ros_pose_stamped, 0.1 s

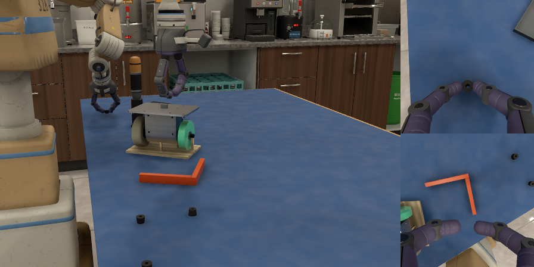R 362 -268 956, -1 0 -100, -64 -77 1, 15, tips 0 -16 130, 0 16 131. L 262 434 785, 9 55 -83, 99 -17 0, 12, tips 0 15 146, 0 -13 147. Base. Camera 167 -1175 1139, 26 93 -27, 96 -27 0
right_pose: {position: {x: 0.3621, y: -0.2676, z: 0.9563}, orientation: {x: 0.941, y: -0.339, z: -0.003, w: 0.002}}
right_gripper: {position: 0.0149}
right_thumb: {thumb_x: 0.0000, thumb_y: -0.0158, thumb_z: 0.1299}
right_index: {index_x: 0.0000, index_y: 0.0157, index_z: 0.1305}
left_pose: {position: {x: 0.2619, y: 0.4341, z: 0.7854}, orientation: {x: -0.732, y: -0.616, z: -0.223, w: 0.188}}
left_gripper: {position: 0.0119}
left_thumb: {thumb_x: 0.0000, thumb_y: 0.0151, thumb_z: 0.1460}
left_index: {index_x: 0.0000, index_y: -0.0133, index_z: 0.1468}
base: {forward: 0.0000, left: 0.0000, turn_left: 0.000}

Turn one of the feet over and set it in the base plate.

right_pose: {position: {x: 0.3620, y: -0.2676, z: 0.9563}, orientation: {x: 0.941, y: -0.339, z: -0.003, w: 0.002}}
right_gripper: {position: 0.0147}
right_thumb: {thumb_x: 0.0000, thumb_y: -0.0154, thumb_z: 0.1300}
right_index: {index_x: 0.0000, index_y: 0.0149, index_z: 0.1305}
left_pose: {position: {x: 0.2615, y: 0.4354, z: 0.7901}, orientation: {x: -0.750, y: -0.630, z: -0.150, w: 0.130}}
left_gripper: {position: 0.0000}
left_thumb: {thumb_x: 0.0000, thumb_y: 0.0119, thumb_z: 0.1451}
left_index: {index_x: 0.0000, index_y: -0.0079, index_z: 0.1448}
base: {forward: 0.0000, left: -0.0001, turn_left: 0.000}
